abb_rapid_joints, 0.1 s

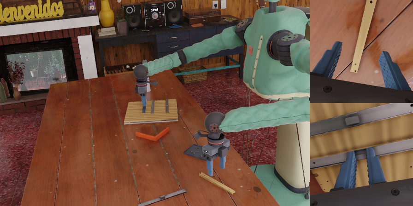R joints 54 47 -60 105 67 -98 -118, 751 -255 805, -1 -1 -100, 21 98 -1, 17. L joints 74 87 -88 114 -97 77 -35, 590 592 834, 0 0 -100, -89 -46 0, 60. Torso joints 631. Camera 1000 1741 1659, -14 -91 -39, -98 19 -8
T_ROB_R: MoveAbsJ [53.9,46.6,-59.7,104.7,67.3,-98.2,-117.8], vmax, fine, tool0;
T_ROB_R: g_MoveTo 17.0;
T_ROB_L: MoveAbsJ [74.1,86.9,-88.5,113.5,-97.0,76.7,-35.0], vmax, fine, tool0;
T_ROB_L: g_MoveTo 60.0;
Set_torso [630.8];

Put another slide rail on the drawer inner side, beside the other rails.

T_ROB_R: MoveAbsJ [53.8,46.6,-59.8,104.6,67.1,-98.0,-117.8], vmax, fine, tool0;
T_ROB_R: g_MoveTo 10.0;
